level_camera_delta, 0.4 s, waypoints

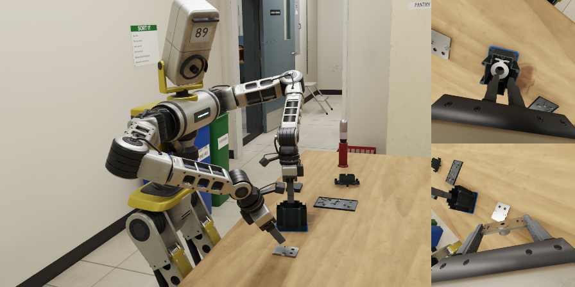R 131 553 1172, 46 79 41, 28 30 -91, 85. L 221 569 1429, 2 100 -5, 15 4 99, 20. Base. Camera 667, -1 25 97, 100 6 0

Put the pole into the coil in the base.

R520457568528468476488 L493444436488528537528 B500500500
